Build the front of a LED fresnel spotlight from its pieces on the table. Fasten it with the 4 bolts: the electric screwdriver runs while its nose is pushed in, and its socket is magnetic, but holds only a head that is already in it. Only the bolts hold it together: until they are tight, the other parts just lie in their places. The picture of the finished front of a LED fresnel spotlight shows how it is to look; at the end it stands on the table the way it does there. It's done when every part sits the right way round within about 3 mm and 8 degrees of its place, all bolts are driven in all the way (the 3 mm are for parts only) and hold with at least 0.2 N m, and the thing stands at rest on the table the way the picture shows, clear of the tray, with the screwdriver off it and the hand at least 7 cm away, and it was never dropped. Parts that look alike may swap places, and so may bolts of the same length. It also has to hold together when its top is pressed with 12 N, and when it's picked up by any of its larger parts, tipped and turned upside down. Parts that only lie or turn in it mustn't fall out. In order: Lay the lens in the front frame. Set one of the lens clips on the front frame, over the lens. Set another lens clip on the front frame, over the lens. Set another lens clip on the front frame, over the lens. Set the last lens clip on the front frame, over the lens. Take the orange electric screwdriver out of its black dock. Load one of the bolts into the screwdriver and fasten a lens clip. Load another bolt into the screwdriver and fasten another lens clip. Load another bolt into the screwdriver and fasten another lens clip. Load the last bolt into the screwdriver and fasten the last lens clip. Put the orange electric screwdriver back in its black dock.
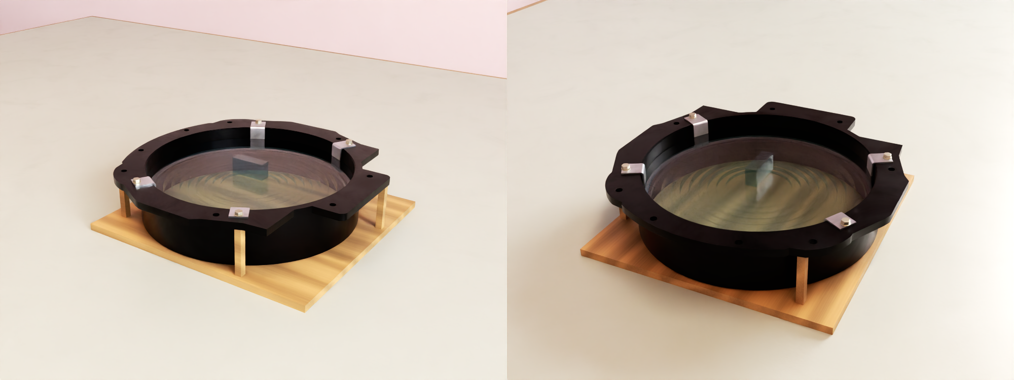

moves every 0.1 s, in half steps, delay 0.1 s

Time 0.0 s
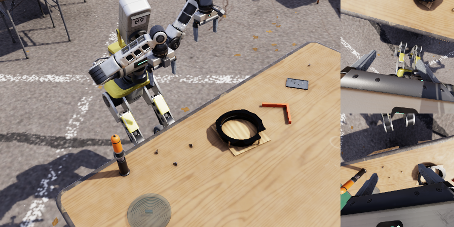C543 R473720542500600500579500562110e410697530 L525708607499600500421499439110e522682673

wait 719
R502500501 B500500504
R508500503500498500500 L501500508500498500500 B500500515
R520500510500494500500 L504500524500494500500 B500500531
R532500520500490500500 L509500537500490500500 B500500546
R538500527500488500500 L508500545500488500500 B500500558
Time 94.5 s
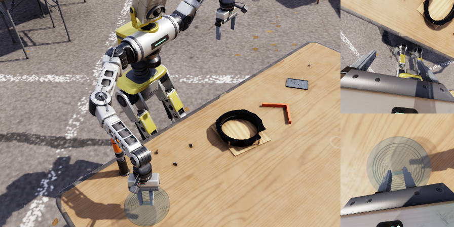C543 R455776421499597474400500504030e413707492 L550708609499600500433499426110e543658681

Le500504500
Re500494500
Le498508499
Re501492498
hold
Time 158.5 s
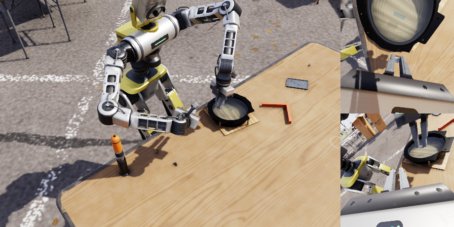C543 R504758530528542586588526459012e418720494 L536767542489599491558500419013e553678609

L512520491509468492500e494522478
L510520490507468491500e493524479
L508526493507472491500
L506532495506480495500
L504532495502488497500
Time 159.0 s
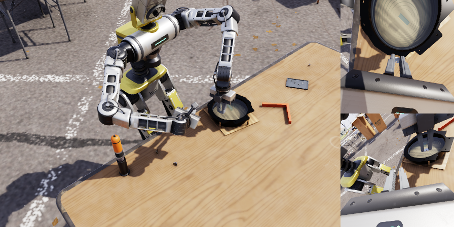C543 R504758530528542586588526459012e418720494 L538773540498600498579501439013e550683603

L501528498e505526494
L502518501
L502508501
hold
hold
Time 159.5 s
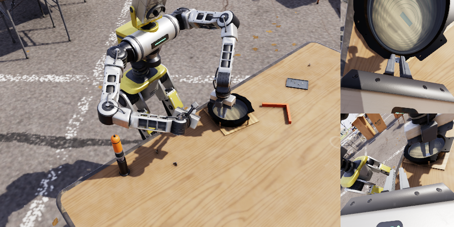C543 R504758530528542586588526459012e418720494 L539779540500600499582500443013e550688601

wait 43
L500504500503500500500
L499508502504500498500
L499514502504500498500
L498516499
L498514499
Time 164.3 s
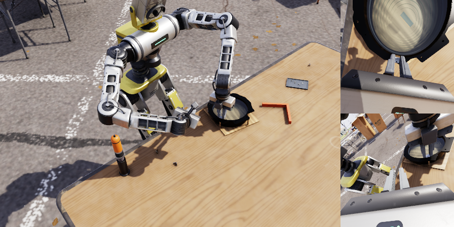C543 R504758530528542586588526459012e418720494 L539781540500600502582501443013e550689600

L500510500e503514500
Re501496498
L500502500
hold
hold
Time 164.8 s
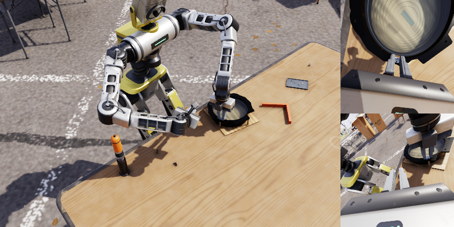C543 R504758530528542586588526459012e418720493 L539783540501600502582501443013e550691600

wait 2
L500502500501500498515
L500502500501500498508
L501502498500500500500
L501502498
L500500500
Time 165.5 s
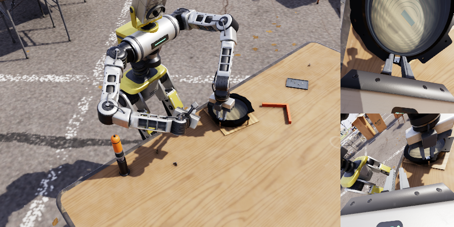C543 R504758530528542586588526459012e418720493 L539783540501600502582500443021e549691599

L500494500
L500484500
L502472501
L502470501
L500476500
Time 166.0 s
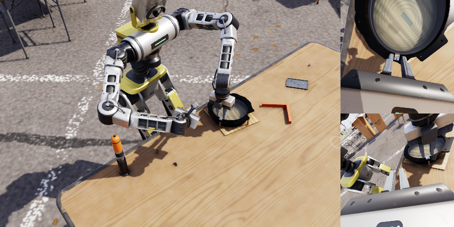C543 R504758530528542586588526459012e418720493 L539779540501600502583500444021e550689600

L500484500
hold
L500498500
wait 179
R500500497498498499504
R496502492494498498500
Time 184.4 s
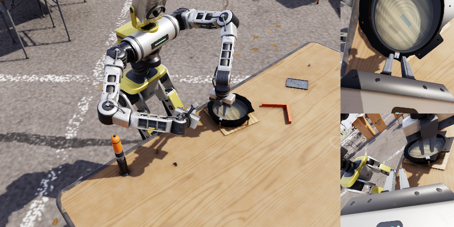C543 R504758530528542586588526459012e418720493 L539776540501600502582501443021e550687601

R494504485488496496497
R488506473481494495500
R485510463474492495500
R482514458469490494500
R480516457468488493500
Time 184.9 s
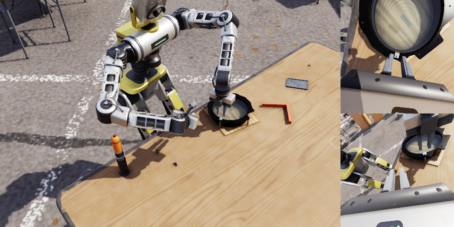C543 R502759525526551582590518460013e417717493 L539776540501600502582501443021e550687601

R482518455468486493500
R482518455469486494500
R482520455468486495500
R482520455468486495500
R482520458470484497500
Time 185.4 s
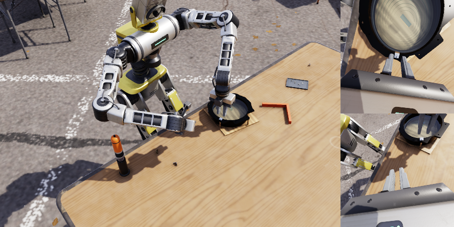C543 R496764512521574565595500469013e415714493 L539776540501600502582501443021e550687601

R480522457468482498500
R482522455468482498500e498484499
R484520455470482499500
R483522456472482501500
R482524458472482501500
